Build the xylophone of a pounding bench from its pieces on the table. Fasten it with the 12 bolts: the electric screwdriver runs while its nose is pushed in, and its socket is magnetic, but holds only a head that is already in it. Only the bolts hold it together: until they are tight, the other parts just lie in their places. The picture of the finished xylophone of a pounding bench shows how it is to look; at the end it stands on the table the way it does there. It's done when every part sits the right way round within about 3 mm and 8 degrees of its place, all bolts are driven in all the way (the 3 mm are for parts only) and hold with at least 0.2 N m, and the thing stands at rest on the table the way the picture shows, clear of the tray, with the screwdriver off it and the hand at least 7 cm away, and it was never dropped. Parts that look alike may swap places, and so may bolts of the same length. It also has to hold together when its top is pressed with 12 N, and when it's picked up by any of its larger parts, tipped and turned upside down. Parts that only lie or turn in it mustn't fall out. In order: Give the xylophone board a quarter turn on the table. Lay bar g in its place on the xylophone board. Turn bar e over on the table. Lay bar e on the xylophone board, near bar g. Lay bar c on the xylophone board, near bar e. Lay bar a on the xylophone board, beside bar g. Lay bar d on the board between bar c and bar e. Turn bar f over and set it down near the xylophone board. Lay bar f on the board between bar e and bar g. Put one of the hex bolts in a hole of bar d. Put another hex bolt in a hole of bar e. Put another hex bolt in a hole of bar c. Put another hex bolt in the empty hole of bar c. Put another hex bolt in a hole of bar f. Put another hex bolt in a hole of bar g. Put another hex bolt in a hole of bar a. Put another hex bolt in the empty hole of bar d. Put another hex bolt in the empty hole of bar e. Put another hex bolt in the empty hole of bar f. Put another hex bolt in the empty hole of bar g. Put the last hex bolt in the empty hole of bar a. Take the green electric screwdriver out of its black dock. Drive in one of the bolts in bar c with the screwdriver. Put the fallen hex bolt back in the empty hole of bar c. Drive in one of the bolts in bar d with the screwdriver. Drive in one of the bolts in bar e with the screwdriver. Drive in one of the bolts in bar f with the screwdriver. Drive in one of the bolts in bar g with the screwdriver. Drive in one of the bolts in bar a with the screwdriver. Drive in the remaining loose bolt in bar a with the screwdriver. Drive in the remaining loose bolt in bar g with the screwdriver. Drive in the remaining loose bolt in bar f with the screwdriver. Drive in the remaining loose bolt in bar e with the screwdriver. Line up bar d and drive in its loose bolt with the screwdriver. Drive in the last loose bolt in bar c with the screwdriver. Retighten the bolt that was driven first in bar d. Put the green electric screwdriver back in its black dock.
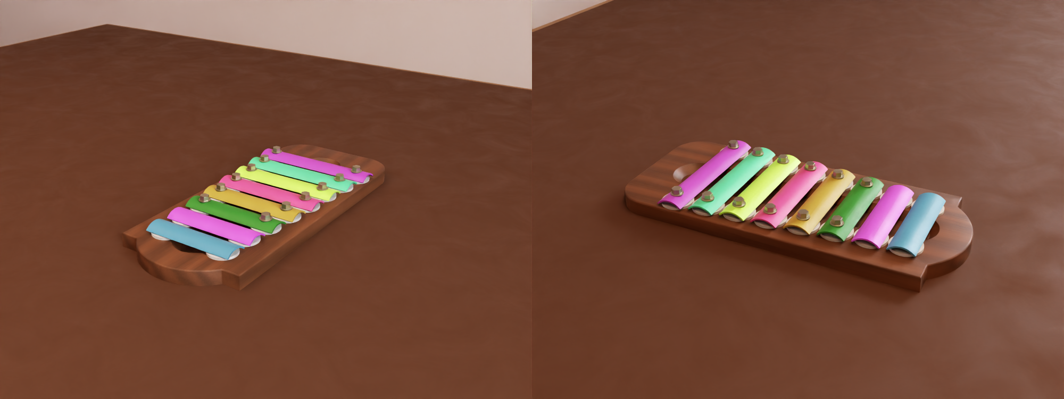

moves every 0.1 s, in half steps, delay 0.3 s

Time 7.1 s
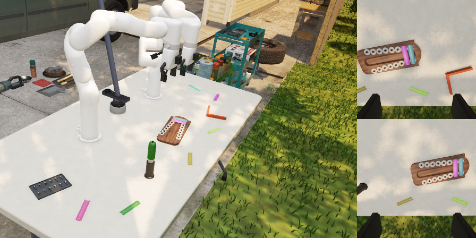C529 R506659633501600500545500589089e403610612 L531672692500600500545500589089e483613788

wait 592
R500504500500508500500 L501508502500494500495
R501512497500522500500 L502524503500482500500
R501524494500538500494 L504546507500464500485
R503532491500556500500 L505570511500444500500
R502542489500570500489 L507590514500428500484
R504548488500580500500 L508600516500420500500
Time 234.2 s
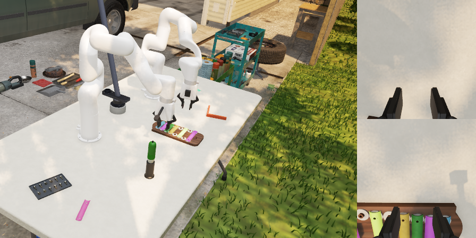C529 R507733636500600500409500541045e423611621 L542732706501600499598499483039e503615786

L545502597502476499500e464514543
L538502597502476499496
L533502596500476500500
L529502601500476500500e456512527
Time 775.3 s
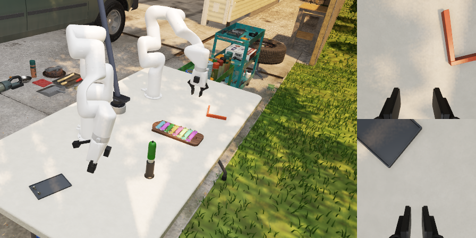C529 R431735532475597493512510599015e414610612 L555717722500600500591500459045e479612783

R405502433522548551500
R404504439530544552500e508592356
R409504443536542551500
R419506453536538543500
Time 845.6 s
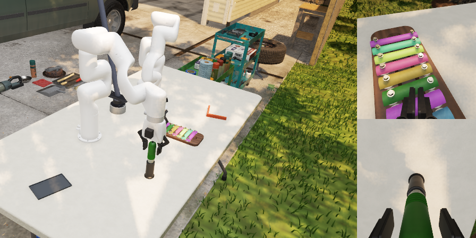C529 R497714551500600500591500458062e419611611 L509738660558557442430499429003e488613743

R500500500500500500460
R500500500500500500460
R500498500500500500460
R500498500500500500460
R500500500500500500460
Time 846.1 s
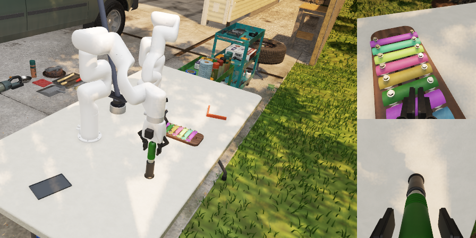C529 R497714551500600500591500458055e419611611 L509738660558557442430499429003e488613743

R500500500500500500490
R500500500500500500490
R500500500500500500490
hold
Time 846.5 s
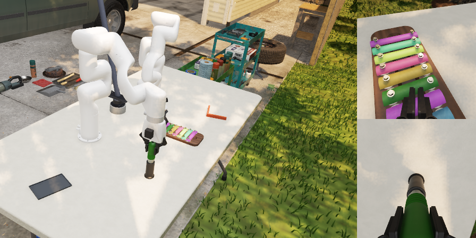C529 R497713551500600500591500458035e419611611 L509738660558557442430499429003e488613743

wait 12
R500490500
R500472500
R502450499
R502434496
R501430497
R500430500
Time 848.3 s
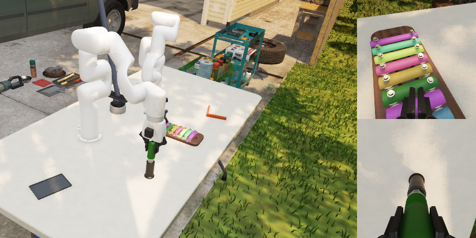C529 R496712551500600500591500458035e419611612 L509738660558557442430499429003e488613743

R501430502
R502432503
R513450520
R528470546
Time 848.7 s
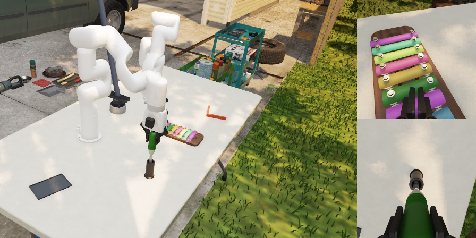C529 R496698551500600500591500458035e415610615 L509738660558557442430499429003e488613743

R543492572
R550502582
R551504588
R550506589
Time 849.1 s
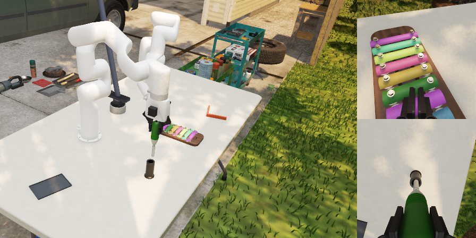C529 R499688555500600500591500458035e414610617 L509738660558557442430499429003e488613743

R551506588
R553506587
R554506589
R553506587
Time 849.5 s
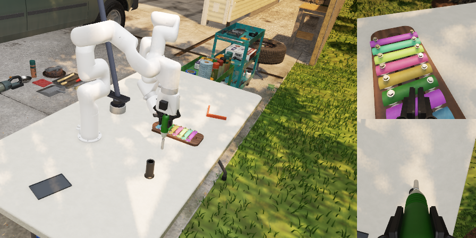C529 R510689573500600500591500458035e414610618 L509738660558557442430499429003e488613743

R556506588
R553506587
R553504587
R552506590
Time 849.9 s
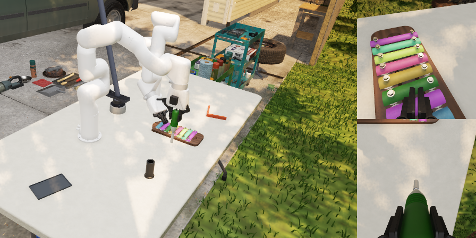C529 R521690592500600500591500458035e419610617 L509738660558557442430499429003e488613743

R551508584
R548514583
R538522564e542514487
R524534544
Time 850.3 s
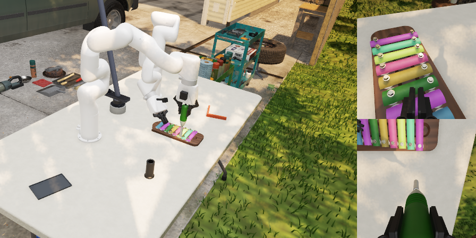C529 R532692610500600500591500458035e427612615 L509738660558557442430499429003e488613743

R513538520
R507536514
R503524508
hold
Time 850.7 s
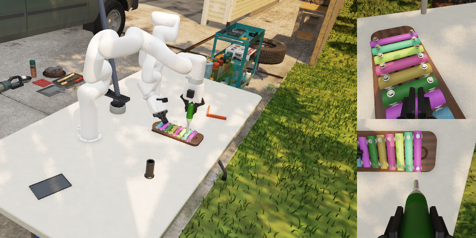C529 R540697624500600500591500458035e436615613 L509738660558557442430499429003e488613743

hold
hold
hold
R500500500
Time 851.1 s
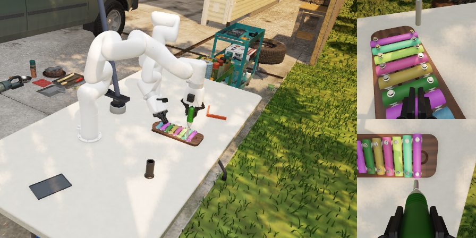C529 R541703626500600500591500458035e439616613 L509738660558557442430499429003e488613743

hold
hold
hold
R500496500
hold
